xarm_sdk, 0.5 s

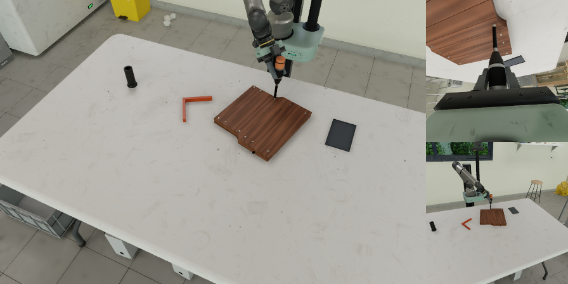R 535 153 931, 33 58 -75, -87 50 0, 36. Base. Camera 1634 403 1849, -56 -29 -77, -42 91 -3
arm.set_servo_cartesian([535.4, 153.0, 931.4, -179.9, 41.7, -119.9])
arm.set_gripper_position(280)
base.move(0.0, 0.0, 0.0)

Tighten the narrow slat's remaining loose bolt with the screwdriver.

arm.set_servo_cartesian([526.3, 127.3, 949.3, -179.6, 41.7, -115.1])
arm.set_gripper_position(204)
